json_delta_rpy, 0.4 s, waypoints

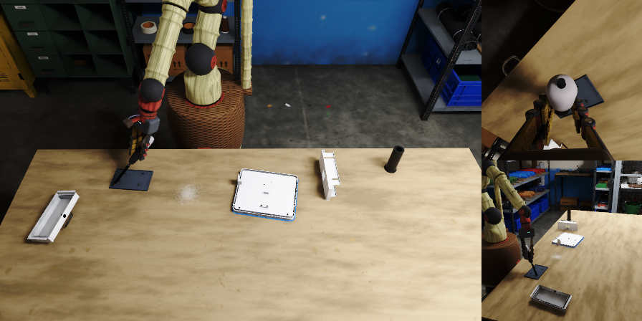R 412 -219 851, 18 -32 -93, 63 77 -14, 29. Base. Camera 1373 171 1893, -66 0 -75, 0 100 0

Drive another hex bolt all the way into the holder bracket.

{"arm": {"position": {"x": -4.0, "y": 3.5, "z": 3.3}, "rotation": {"roll": 0.0, "pitch": 0.1, "yaw": 0.0}, "grip": 0.00}}
